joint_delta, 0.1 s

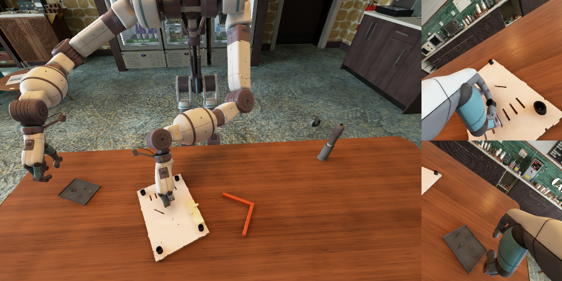R joints 10 65 -9 96 57 -48 12, 606 -583 879, 0 1 -100, 100 0 0, 20, tips 24 30 133, 25 87 135, 9 54 92. L joints 45 4 -58 80 -3 -84 71, 689 -129 781, 0 0 -100, -96 -27 0, 6, tips 25 -38 133, 27 -74 135, 9 -56 78. Torso joints 555. Base. Camera 1112 38 1487, -73 3 -68, 5 100 -2

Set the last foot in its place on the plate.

Rt500500500i499500500m500500500 L499499500494499506501494t501494498i501506498m500500500 B500500500
